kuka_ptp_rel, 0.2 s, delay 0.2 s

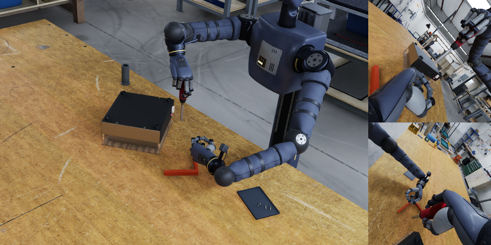R joints 91 9 -64 63 92 -84 -24, 590 48 296, -1 -8 -100, 19 98 -8, 22, tips 16 29 123, 23 66 125, 6 66 124, -10 43 56, -22 42 51. L joints 47 29 -45 50 139 -88 -12, 534 129 116, -70 -71 -3, -71 71 -3, 0, tips 18 -39 106, 19 -51 108, 7 -45 63, -11 -43 56, -22 -42 51. Torso joints 620. Base. Camera 1475 1273 1152, -49 -67 -55, -83 56 6

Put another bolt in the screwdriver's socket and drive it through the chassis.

R: PTP_REL {A1 -0.65, A2 -0.79, A3 0.02, A4 1.24, A5 0.22, A6 -0.01, A7 0.04}
R: GRIP(7.5)
L: PTP_REL {A1 -0.91, A2 -1.51, A3 0.44, A4 0.83, A5 0.95, A6 1.76, A7 2.32}
